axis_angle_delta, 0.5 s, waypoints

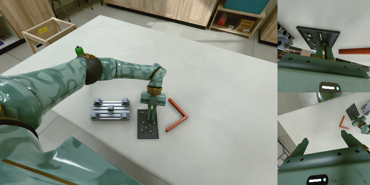R 369 -183 467, 1 0 -100, 0 100 0, 110. L 423 140 19, -56 -22 -80, 36 -93 0, 8. Base. Camera 132 38 603, 53 31 -79, 50 -87 0

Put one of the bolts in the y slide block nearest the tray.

right position: 0.0 0.0 0.0
left position: -0.2 0.1 2.2; rotation: -0.29 -0.73 -0.62 3.3; gripper: 0.0
base: 0.0 0.0 0.0
